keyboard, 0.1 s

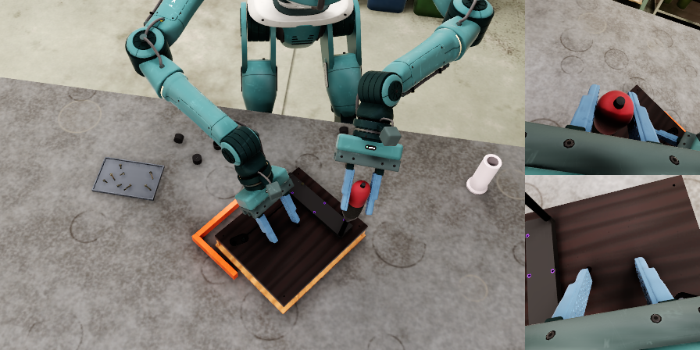R 48 1004 515, 41 81 -42, -71 0 -70, 56. L 173 831 469, -17 63 -76, -98 -6 17, 33. Base. Camera 1830, 0 84 54, 100 0 0

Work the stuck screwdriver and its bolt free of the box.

L> x23
